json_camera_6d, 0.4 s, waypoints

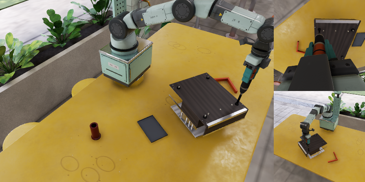R 486 -59 949, 0 73 68, -80 41 -44, 34. Camera 911, 0 -73 -68
{"arm": {"position": [0.486, -0.059, 0.949], "rotation": [0.596, 0.543, -0.591, -0.803, 0.407, -0.436], "gripper": 0.034}}

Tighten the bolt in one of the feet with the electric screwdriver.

{"arm": {"position": [0.485, -0.059, 0.947], "rotation": [0.596, 0.546, -0.588, -0.803, 0.405, -0.438], "gripper": 0.000}}
